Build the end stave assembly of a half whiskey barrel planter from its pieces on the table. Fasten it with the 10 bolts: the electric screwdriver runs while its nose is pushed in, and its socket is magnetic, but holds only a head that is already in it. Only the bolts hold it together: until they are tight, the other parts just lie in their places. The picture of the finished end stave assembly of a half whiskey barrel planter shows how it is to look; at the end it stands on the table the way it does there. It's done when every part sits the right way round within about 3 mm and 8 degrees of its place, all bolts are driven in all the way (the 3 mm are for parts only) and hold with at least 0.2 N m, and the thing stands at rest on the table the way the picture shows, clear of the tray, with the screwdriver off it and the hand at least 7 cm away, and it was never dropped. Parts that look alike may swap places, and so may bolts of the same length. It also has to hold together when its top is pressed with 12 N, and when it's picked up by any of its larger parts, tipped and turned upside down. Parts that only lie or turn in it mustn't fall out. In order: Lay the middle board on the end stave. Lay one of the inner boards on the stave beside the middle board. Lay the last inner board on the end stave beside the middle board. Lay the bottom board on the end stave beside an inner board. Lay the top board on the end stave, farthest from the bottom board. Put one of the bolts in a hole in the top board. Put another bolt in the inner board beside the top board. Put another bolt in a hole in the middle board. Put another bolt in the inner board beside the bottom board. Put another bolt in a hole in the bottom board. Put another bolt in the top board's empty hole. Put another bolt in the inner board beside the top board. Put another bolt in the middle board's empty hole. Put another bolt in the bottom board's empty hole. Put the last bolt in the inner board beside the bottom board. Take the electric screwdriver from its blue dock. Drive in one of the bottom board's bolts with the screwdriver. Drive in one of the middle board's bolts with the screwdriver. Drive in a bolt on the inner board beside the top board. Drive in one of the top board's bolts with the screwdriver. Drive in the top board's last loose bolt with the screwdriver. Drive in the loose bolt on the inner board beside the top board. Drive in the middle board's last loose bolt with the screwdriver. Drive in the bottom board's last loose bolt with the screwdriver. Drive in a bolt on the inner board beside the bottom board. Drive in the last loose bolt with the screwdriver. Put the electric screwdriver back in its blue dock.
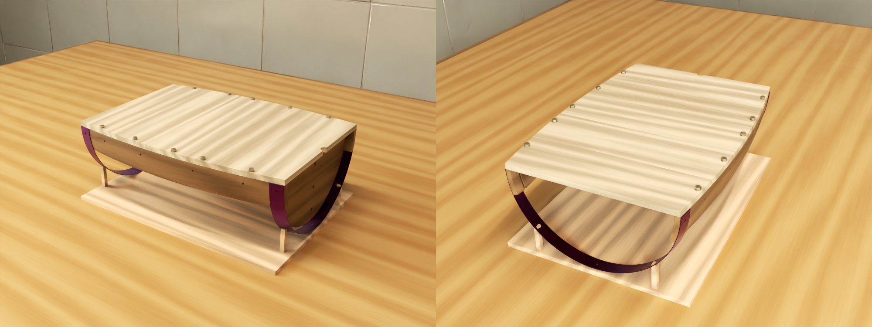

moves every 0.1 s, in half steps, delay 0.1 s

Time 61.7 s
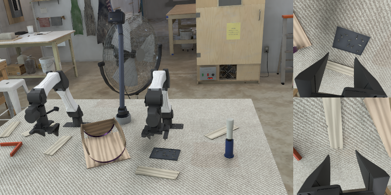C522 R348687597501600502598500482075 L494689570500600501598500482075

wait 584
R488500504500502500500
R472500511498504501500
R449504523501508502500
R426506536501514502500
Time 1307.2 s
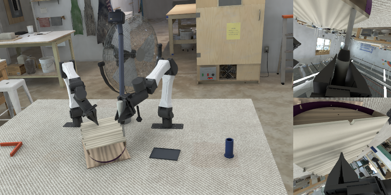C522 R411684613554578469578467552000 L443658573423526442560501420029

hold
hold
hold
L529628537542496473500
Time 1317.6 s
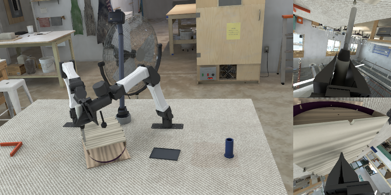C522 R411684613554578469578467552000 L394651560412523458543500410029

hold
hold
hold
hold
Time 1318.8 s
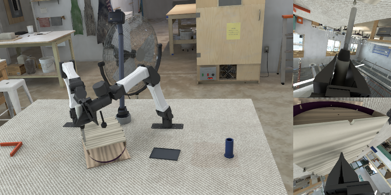C522 R411684613554578469578467552000 L394651560412523458543500410029

hold
hold
hold
hold
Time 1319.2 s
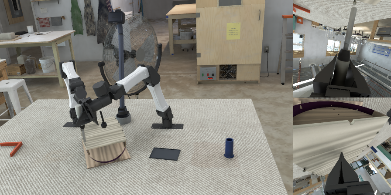C522 R411684613554578469578467552000 L394651560412523458543500410029

hold
hold
hold
hold
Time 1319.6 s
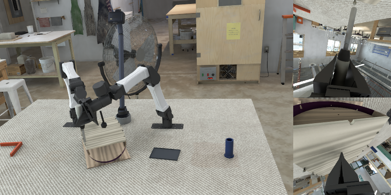C522 R411684613554578469578467552000 L394651560412523458543500410029

hold
hold
hold
hold
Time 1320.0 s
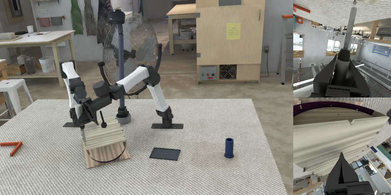C522 R411684613554578469578467552000 L394651560412523458543500410029

hold
hold
hold
hold
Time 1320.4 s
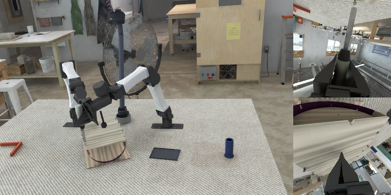C522 R411684613554578469578467552000 L394651560412523458543500410029

hold
hold
hold
hold
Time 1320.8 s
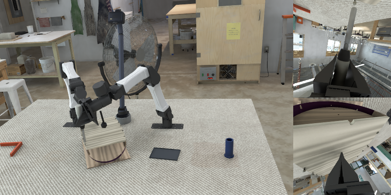C522 R411684613554578469578467552000 L394651560412523458543500410029

hold
hold
hold
hold
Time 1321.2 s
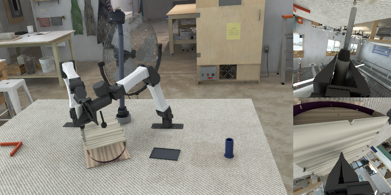C522 R411684613554578469578467552000 L394651560412523458543500410029

hold
hold
hold
hold
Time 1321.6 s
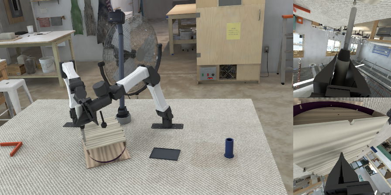C522 R411684613554578469578467552000 L394651560412523458543500410029

hold
hold
hold
hold
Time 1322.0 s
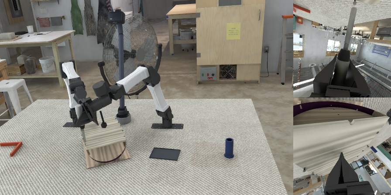C522 R411684613554578469578467552000 L394651560412523458543500410029

hold
hold
L491450496
L488452495
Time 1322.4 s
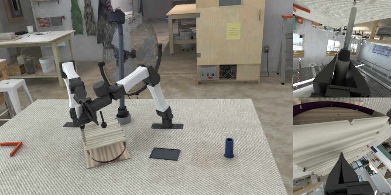C522 R411684613554578469578467552000 L394651560412523458543500410029

L490454494
L491454496
L491452496
L491452496
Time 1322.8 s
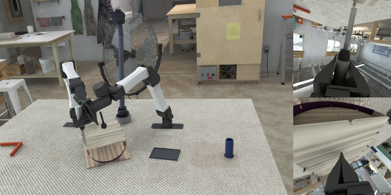C522 R411684613554578469578467552000 L394653560412523458543500410029

L491454496
L494458497489502513500
L493462499491502512500
L494464501491502509500
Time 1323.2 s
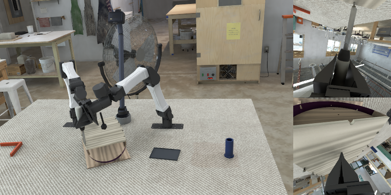C522 R411684613554578469578467552000 L394654560412523458543501410029

L497470499493500508500
L500476500494500506500
L500480500496500505500
L495480498
